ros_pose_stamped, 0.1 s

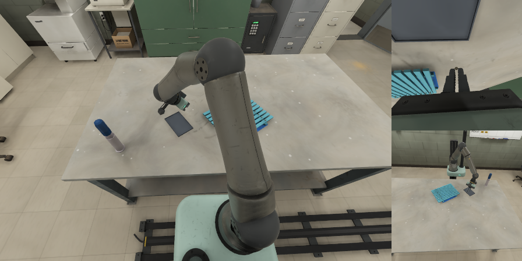R 599 191 72, 48 -37 -80, 71 70 10, 6. Base. Camera 4 149 670, 57 -1 -82, -2 -100 0
pose: {position: {x: 0.5994, y: 0.1912, z: 0.0725}, orientation: {x: 0.380, y: 0.869, z: -0.077, w: 0.309}}
gripper: {position: 0.0059}
base: {forward: 0.0000, left: 0.0000, turn_left: 0.000}

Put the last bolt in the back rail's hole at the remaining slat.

pose: {position: {x: 0.6092, y: 0.1649, z: 0.0732}, orientation: {x: 0.441, y: 0.857, z: -0.076, w: 0.254}}
gripper: {position: 0.0000}
